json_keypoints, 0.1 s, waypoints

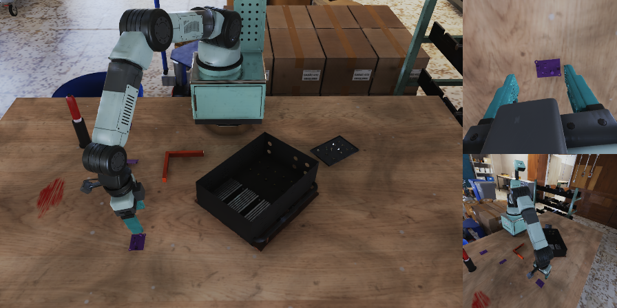R 549 -243 97, -3 16 -99, 99 11 -2, 69. Camera 1176 1 897, -74 1 -67, 1 100 0
{"arm": {"points": [553.0, -262.2, 215.4, 505.0, -248.0, 97.7, 593.0, -238.3, 96.3]}}

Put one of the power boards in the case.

{"arm": {"points": [558.4, -276.5, 201.7, 512.0, -259.9, 83.7, 600.3, -253.2, 83.1]}}
